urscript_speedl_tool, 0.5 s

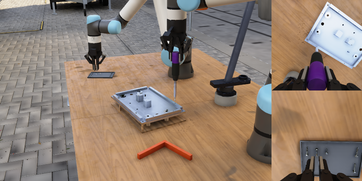R -258 580 1817, -3 100 1, 99 4 -10, 8. L 150 365 1251, 0 100 2, -86 -1 52, 31. Camera 1393, -1 38 93, 100 4 0

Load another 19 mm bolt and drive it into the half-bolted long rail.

speedl(in_tool([0.000, 0.000, 0.016, 0.00, 0.00, 0.02]), a=5) # right
rq_move(228) # right
speedl(in_tool([0.000, 0.000, 0.014, 0.00, 0.00, 0.00]), a=5) # left
rq_move(255) # left
